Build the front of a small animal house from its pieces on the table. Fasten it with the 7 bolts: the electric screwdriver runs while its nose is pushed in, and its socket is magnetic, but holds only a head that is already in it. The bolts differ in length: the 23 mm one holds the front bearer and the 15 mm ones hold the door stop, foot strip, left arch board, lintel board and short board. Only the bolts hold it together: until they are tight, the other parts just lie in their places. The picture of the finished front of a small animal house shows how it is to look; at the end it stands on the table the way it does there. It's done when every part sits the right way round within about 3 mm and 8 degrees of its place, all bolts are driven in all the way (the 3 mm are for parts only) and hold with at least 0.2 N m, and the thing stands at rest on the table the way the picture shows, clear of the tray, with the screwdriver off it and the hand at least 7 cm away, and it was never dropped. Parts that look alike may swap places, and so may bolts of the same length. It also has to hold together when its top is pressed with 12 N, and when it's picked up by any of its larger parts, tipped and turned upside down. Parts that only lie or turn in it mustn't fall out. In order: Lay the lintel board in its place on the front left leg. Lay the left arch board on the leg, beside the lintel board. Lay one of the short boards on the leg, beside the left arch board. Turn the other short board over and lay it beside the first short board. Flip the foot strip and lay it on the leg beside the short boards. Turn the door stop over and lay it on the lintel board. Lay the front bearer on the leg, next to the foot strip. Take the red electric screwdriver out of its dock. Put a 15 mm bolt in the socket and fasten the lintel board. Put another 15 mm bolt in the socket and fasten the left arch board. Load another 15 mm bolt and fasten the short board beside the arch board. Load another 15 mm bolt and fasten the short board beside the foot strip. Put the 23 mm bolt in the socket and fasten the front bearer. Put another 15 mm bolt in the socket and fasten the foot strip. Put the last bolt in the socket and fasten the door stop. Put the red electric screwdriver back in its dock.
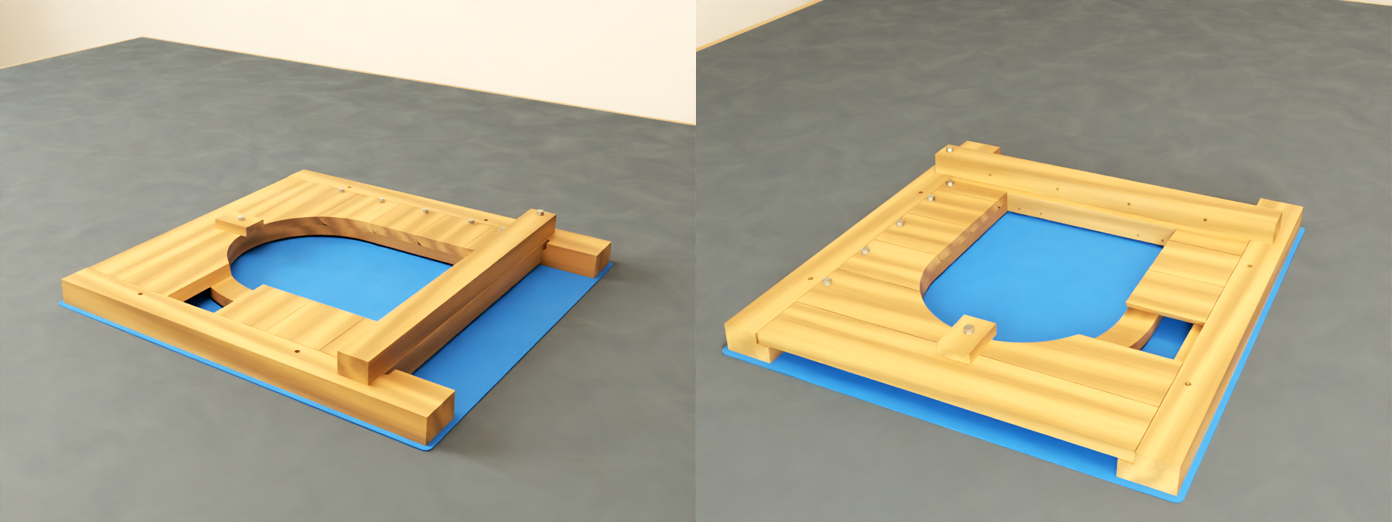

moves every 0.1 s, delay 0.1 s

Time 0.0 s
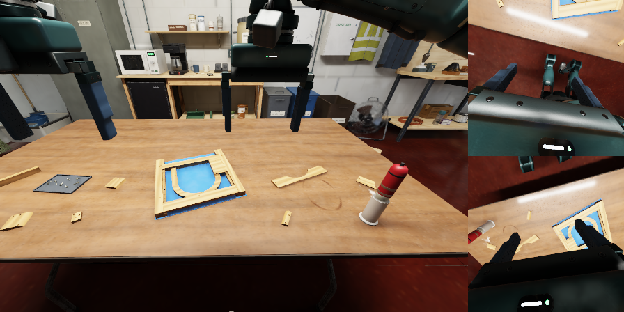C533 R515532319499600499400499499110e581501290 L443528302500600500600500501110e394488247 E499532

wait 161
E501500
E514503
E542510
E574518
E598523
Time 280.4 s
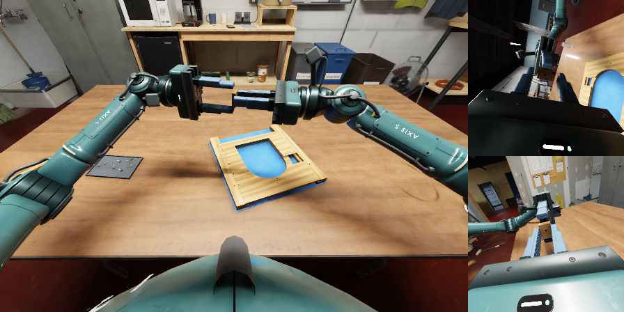C544 R504543337402502521521500598022e614561281 L503543338598501479499600500047e409570291 E500544

R511505498496501496500 L475503505502500502500
R514510497491501491500 L474506504504501505500
R515517497486502486500 L476511501507501510500
R515524496483503483500 L478516498509501515500
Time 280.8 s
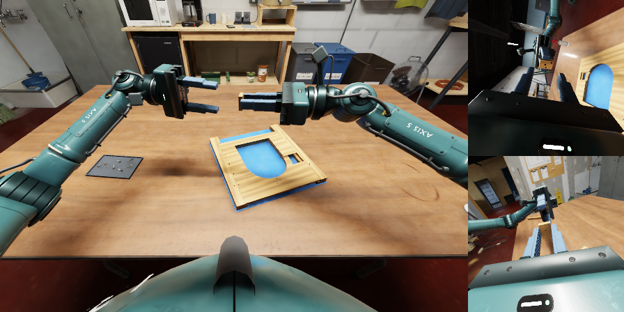C544 R508545336403511521522505597022e618557278 L493545339597505478495600504047e405569290 E500544

R515527495481504480500 L481520496512502518500
R516528495479506478500 L482522494514503520504
R516528497479509477500 L483523494514503521500
R515528497480510477500 L482523495514504521505
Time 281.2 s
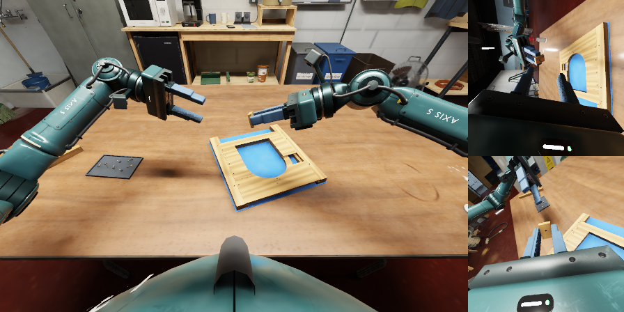C544 R515556334412543519532525591022e621544277 L484553338592534479471593521051e399562288 E500544

R515529496481511478500 L482522495513505521500
R516529495482512478500 L481521494513506521500
R517527495484513477500 L481521494512507522500
R517526495485514476500 L481521494511507522500
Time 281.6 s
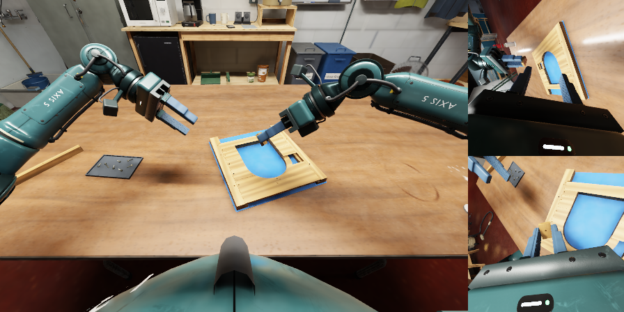C544 R521569332435574514556535575022e618536281 L476563335575564484446573542056e395556287 E500544

R517526494487515476500 L481521495511507522500
R517526494488516476500 L480521495511508522504
R518525494490517476500e479485516 L480520495510509522500
R517524495492515478500 L479519495508509522500
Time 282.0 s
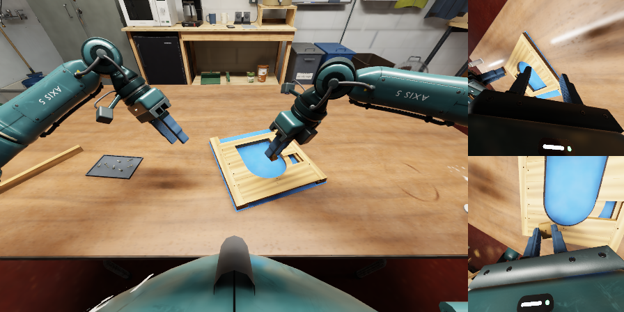C544 R529581330468594507581523553022e611530288 L467572333548587490432544559060e393551287 E500544

R513523497494512482500 L479518495507509522500
R509523498495509487500 L480517495507509521500
R505521498498505492500 L483514496506509519500
R502517498499502496500 L486511497504507515500
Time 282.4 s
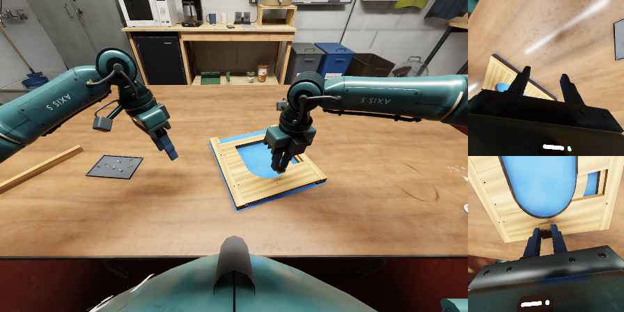C544 R535591328496600501594504535022e603527293 L458581331516599497432514572060e393548287 E500544

R500511499 L491507498502504510500e500493502
R499506500e499502501 L495503499501502505500
R500502500
hold
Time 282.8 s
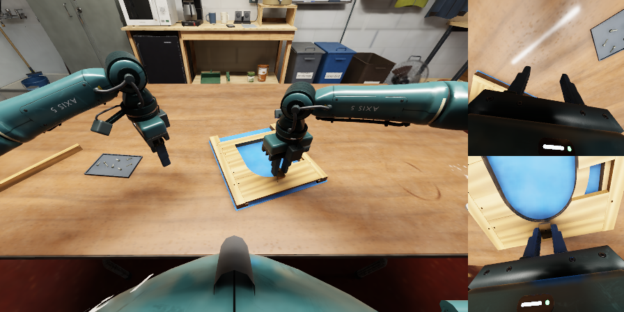C544 R535596328499600499594501533022e602529295 L453583330500600500436500577060e393544288 E500544

R500502500 L500502500500500501500
hold
L500500500500500500500
hold
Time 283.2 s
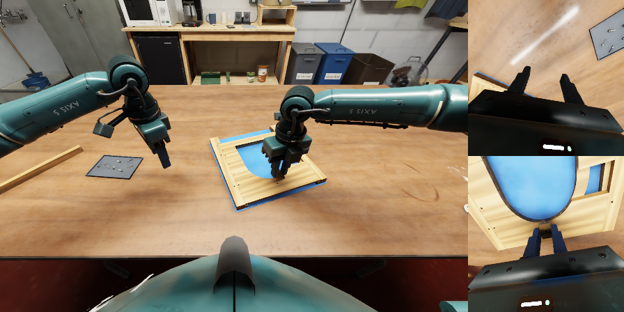C544 R535597328499600500594501533022e602529295 L453584330499600501437499577060e393545288 E500544

L500500500
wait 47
R500503500
R501506500499501499500
R501509500498501499500
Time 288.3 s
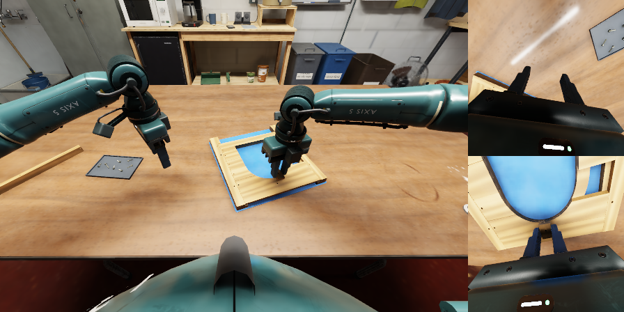C544 R535597328499600500594501533022e602530295 L453584330499600501436499577060e393545288 E500544

R500509501
R500507501
R501505500
hold
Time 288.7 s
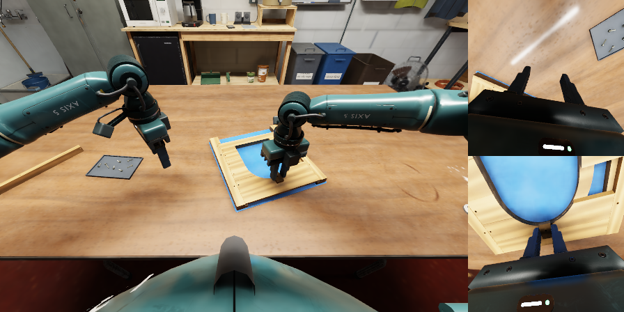C544 R535601328500600498595501533022e601531296 L453584330499600501436499577060e393545288 E500544

R500502500
hold
hold
hold
